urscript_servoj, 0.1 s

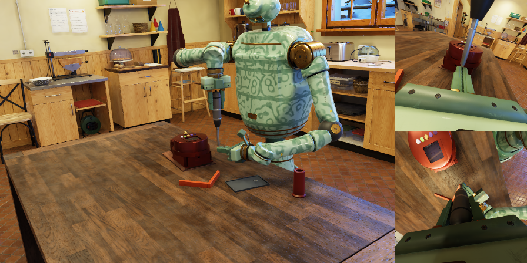R joints 95 1 -83 92 129 -119 57, 403 66 291, 0 0 -100, -96 28 0, 36. L joints 5 27 -21 96 127 -63 105, 400 78 106, 25 -96 -11, -97 -25 1, 2. Torso joints 349. Base. Camera 1244 1215 615, -52 -80 -29, -83 56 -6
servoj([1.6642, 0.0260, -1.4567, 1.5985, 2.2542, -2.0728, 0.9862]) # right
rq_move(172) # right
servoj([0.0849, 0.4632, -0.3733, 1.6706, 2.2091, -1.0922, 1.8406]) # left
rq_move(251) # left
set_torso([0.349])
set_base([0.000, 0.000, 0.0000])

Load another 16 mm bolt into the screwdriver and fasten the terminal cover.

servoj([1.6085, 0.0166, -1.3997, 1.5950, 2.2502, -2.1599, 0.7095]) # right
rq_move(196) # right
servoj([0.0765, 0.4574, -0.3650, 1.6747, 2.2133, -1.0876, 1.8264]) # left
rq_move(255) # left
set_base([0.000, 0.000, 0.0001])
